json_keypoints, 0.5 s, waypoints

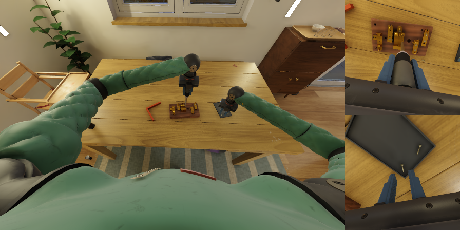R 627 -356 43, 0 0 -100, -41 -91 0, 26. L 657 -71 212, 0 0 -100, 0 -100 0, 31. Camera 133 -1 764, 54 3 -84, 4 -100 0
{"right": {"points": [626.9, -356.1, 162.8, 635.9, -335.2, 42.8, 617.3, -376.8, 42.8]}, "left": {"points": [657.2, -70.4, 332.3, 657.0, -96.4, 212.4, 657.1, -45.6, 212.2]}}

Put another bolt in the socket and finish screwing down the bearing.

{"right": {"points": [626.9, -356.2, 162.7, 635.9, -335.3, 42.7, 617.3, -376.9, 42.7]}, "left": {"points": [658.0, -69.5, 319.3, 657.8, -90.5, 199.5, 657.9, -49.7, 199.2]}}
